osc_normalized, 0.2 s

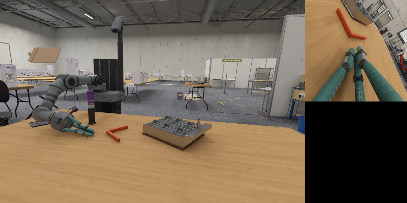R 666 310 779, 1 96 -26, 1 26 96, 10. Base. Camera 1300 749 1086, -96 -18 -19, -19 98 2

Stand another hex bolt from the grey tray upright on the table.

[0.000, 0.000, 0.006, 0.000, 0.000, 0.000, 0.86, 0.000, 0.000, 0.000]
